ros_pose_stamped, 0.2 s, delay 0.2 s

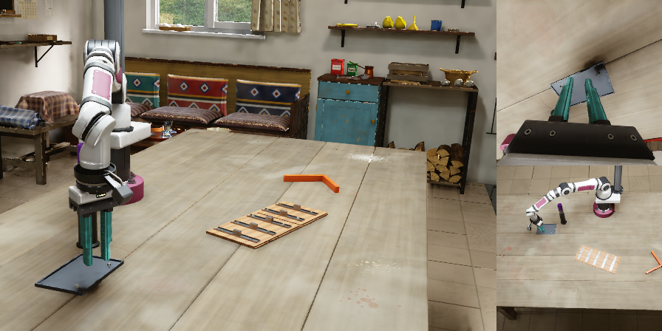R 230 -465 812, -7 11 -99, -55 -84 -6, 23. Camera 752 -1339 1242, -26 93 -25, 96 28 4
pose: {position: {x: 0.2303, y: -0.4654, z: 0.8122}, orientation: {x: -0.957, y: 0.283, z: 0.050, w: 0.044}}
gripper: {position: 0.0228}

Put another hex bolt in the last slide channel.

pose: {position: {x: 0.2127, y: -0.5004, z: 0.7902}, orientation: {x: -0.866, y: 0.495, z: 0.061, w: 0.036}}
